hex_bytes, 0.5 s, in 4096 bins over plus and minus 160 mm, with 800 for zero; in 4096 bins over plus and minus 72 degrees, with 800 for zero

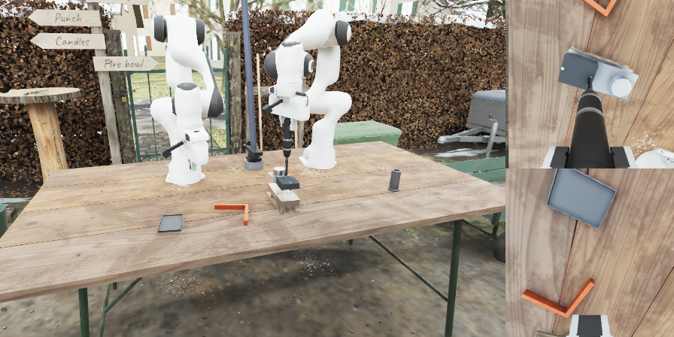R -214 383 1075, 0 100 0, -53 0 85, 0. L 128 254 1159, 0 100 0, -52 0 86, 33. Camera 575, 0 34 94, 100 0 0

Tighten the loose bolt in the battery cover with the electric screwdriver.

7FF7FF800800800800FFF8108128007FE8007F3FED
